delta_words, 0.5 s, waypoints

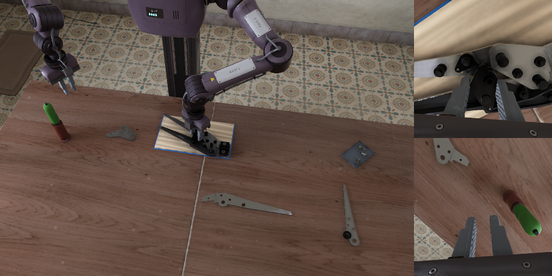R -478 913 861, 0 100 0, -69 0 -72, 18. L -31 1129 821, 1 100 -4, 71 -3 -70, 33. Base. Camera 1170, 1 81 58, 100 -1 0

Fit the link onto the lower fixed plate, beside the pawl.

R left 1 down 1 tipaway 0 L left 1 down 2 tipaway 2 close 10 B500500500
